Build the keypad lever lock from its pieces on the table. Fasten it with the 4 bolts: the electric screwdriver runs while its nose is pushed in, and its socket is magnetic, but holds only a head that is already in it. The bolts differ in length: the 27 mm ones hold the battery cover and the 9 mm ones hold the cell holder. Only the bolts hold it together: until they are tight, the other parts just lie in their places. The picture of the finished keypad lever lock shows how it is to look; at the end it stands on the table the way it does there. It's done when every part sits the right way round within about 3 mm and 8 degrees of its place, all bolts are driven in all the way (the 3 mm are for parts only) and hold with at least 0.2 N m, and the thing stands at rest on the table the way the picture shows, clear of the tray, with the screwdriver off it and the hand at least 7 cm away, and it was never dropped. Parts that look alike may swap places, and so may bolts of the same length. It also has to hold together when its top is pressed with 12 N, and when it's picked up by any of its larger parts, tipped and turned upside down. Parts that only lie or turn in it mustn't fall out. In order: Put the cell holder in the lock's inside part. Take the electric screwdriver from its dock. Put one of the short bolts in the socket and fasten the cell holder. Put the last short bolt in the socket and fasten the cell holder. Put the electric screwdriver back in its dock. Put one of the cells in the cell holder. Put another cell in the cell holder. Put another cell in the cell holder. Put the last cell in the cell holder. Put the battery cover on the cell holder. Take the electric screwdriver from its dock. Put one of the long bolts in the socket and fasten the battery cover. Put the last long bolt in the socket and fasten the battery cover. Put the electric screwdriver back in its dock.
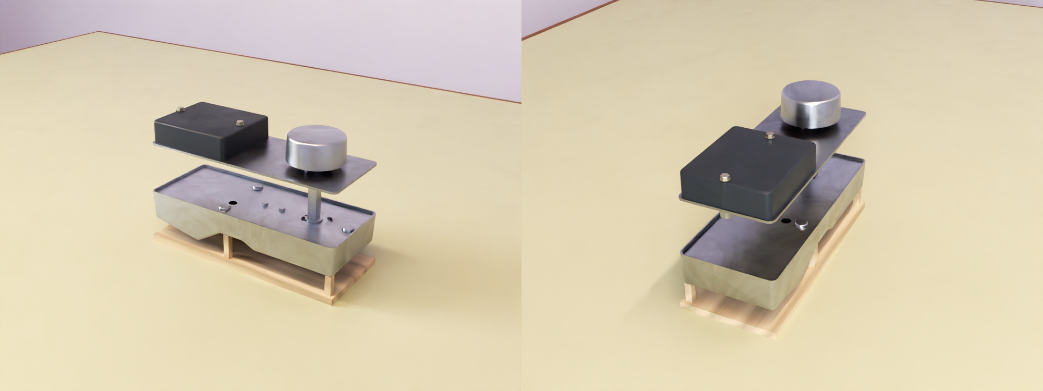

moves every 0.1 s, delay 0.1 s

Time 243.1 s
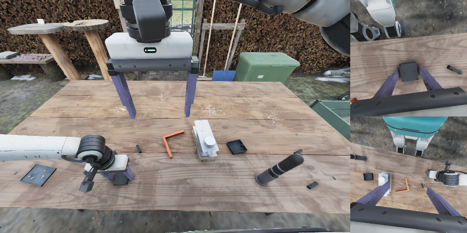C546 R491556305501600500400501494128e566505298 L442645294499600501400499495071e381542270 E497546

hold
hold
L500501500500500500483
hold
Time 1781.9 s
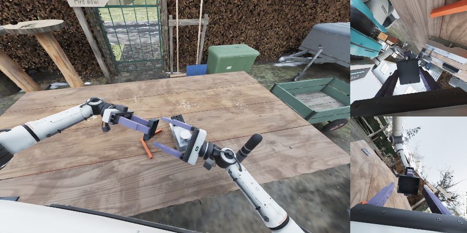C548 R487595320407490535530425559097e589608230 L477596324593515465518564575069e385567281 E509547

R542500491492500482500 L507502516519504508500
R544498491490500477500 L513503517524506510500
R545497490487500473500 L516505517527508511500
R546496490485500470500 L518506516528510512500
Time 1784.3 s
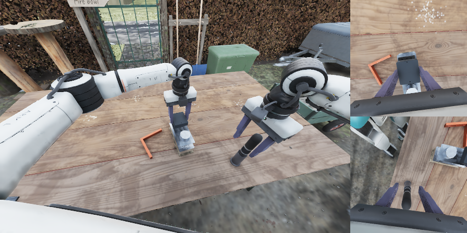C548 R563599306500600499463501593070e622547260 L506615350500600500596500529069e441546313 E509547

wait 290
L500500501499500500500
L499500502
L499501504498500499500
L498501505498500499500
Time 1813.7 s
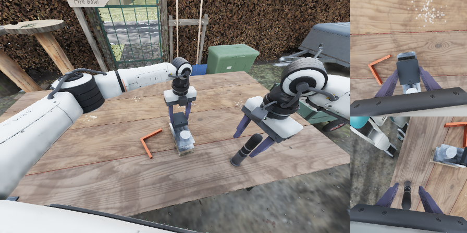C548 R563599307500600499463501593070e622547260 L506615351501600498596500529069e441546313 E509547

L498501505498500500500
L498501505498500500500
L499501505498500499500
L498502505
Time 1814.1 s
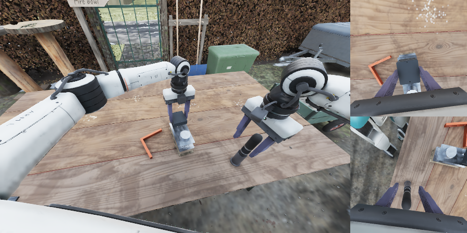C548 R563599306500600499463501593070e622547260 L505615353501600495596500529069e443546312 E509547

L498502505499500499500
L499502503
L499503502499500500500
L500503501
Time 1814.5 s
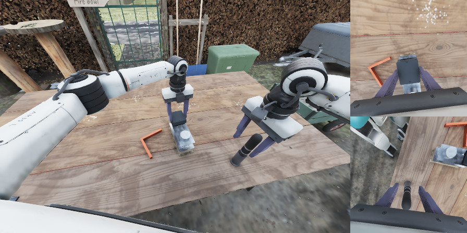C548 R563599307500600499463501593070e622547260 L505617355502600493596500529069e444547312 E509547

L500503500
L501503499502500501500
L501502500504500501500
L500502500505500501500
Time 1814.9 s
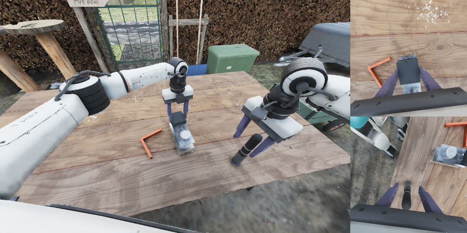C548 R563599306500600499463501593070e622547260 L505618355501600496596500529069e444547312 E509547

L500503500504499501500
L500505500
L500505500
L500505500
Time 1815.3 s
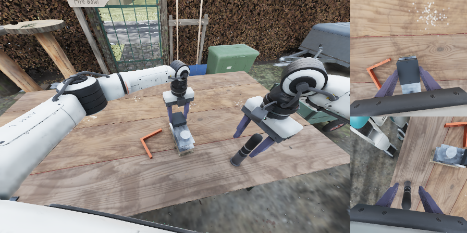C548 R563599307500600499463501593070e622547260 L505619355500600499595500530069e443548312 E509547

L501505500
L500504500
L500503500
L499504500
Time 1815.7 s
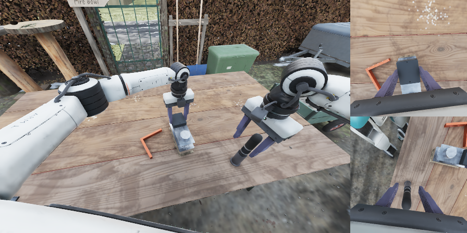C548 R563599306500600499463501593070e622547260 L505621355500600499595500530069e443549312 E509547

L499505500
hold
hold
L500500500
hold
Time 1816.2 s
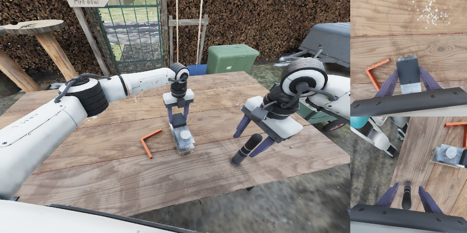C547 R563599307500600499463501593070e622547260 L505621355500600499595500530069e443549312 E509547

hold
hold
hold
hold
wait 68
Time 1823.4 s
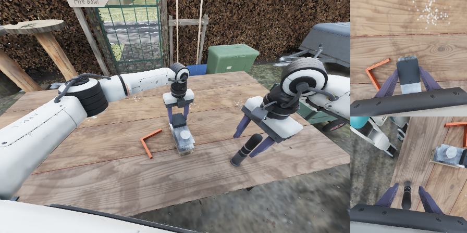C548 R563599307500600499463501593070e622547260 L505621355500600499595500530069e443549312 E509547

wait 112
L500499500
L499499500
hold
L499501499
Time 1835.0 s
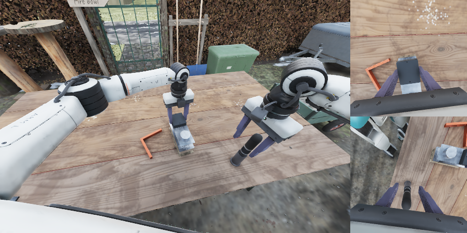C548 R563599306500600499463501593070e622547260 L505621355500600499595500530069e443549312 E509547

L500502499
L500502500
L500502500500501501500
hold
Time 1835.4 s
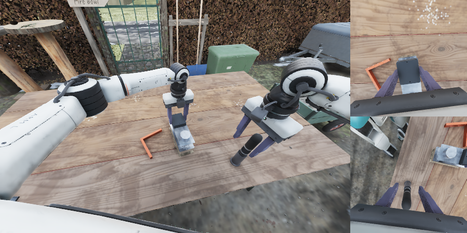C548 R563599307500600499463501593070e622547260 L505621354500600499595500530069e443549312 E509547

hold
hold
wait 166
L500502500500500500517
hold
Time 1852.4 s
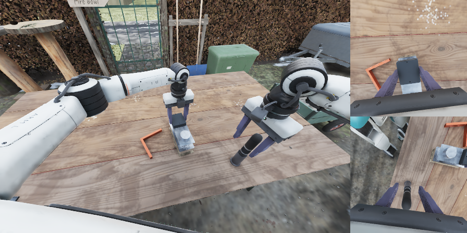C548 R563599307500600499463501593070e622547260 L505621355500600499596500529069e443549312 E509547

hold
hold
hold
hold
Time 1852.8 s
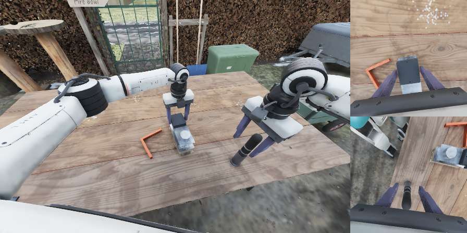C547 R563599307500600499463501593070e622547260 L505622355500600499596500529086e443549312 E509547

L500499500
L500497500
L500493500
L500487500
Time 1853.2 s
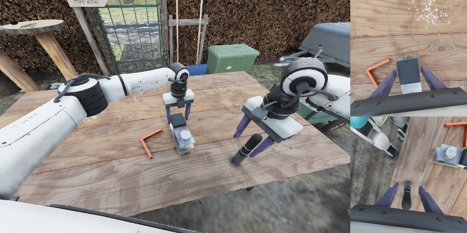C548 R563599307500600499463501593070e622547260 L505620354500600499596500529086e442548312 E509547

L500483500
L501481500
L501484500
L501490500
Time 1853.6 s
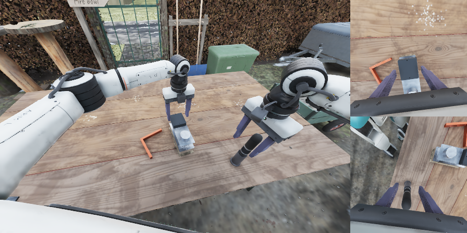C548 R563599306500600499463501593070e622547260 L505612354500600499596500529086e442545313 E509547

L500495500
hold
L500500500
hold
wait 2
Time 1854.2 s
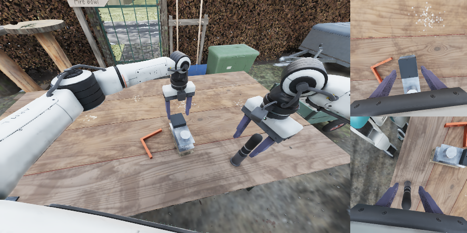C548 R563599307500600499463501593070e622547260 L505611354500600499596500529086e442544313 E509547

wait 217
R500500500500500500486
R503501501
R507503502
R513507504
R519511506500500500494
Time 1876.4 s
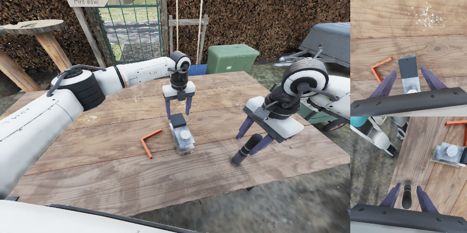C548 R566600308500600499463501593056e623547258 L505611354500600499596500529086e442544313 E509547

R520511507
R518508507
R513506505
R509504503
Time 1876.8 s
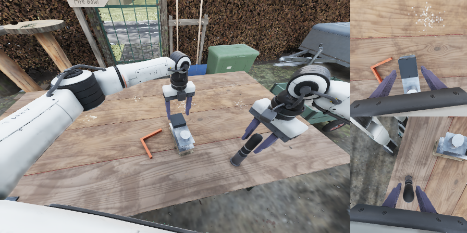C548 R573604310500600499463501593050e625548255 L505611354500600499596500529086e442544313 E509547

R505502502
R501501501
hold
hold
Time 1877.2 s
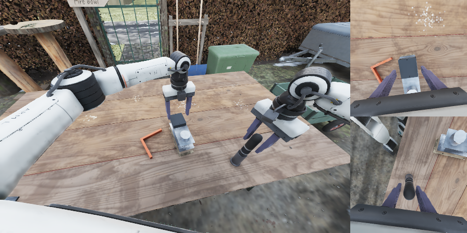C548 R575605311500600499463501593050e626548254 L505611354500600499596500529086e442544313 E509547

R500500500500500500460
R500500500500500500460
R500500500500500500460
R500500500500500500465
hold
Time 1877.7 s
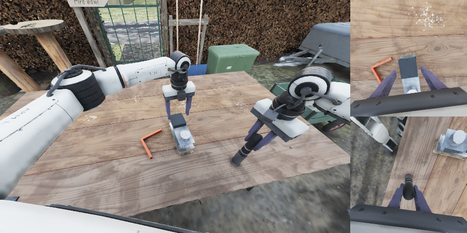C548 R574605311500600499463501593033e625548254 L505611354500600499596500529086e442544313 E509547

hold
hold
hold
hold
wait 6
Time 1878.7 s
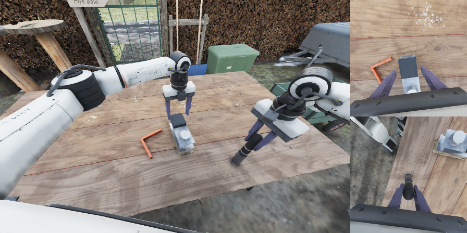C548 R574605311500600500463500593033e626548254 L505611354500600499596500529086e442544313 E509547

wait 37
R500499499
R500498499
R500494499
R500487499
R500479499
R500471500
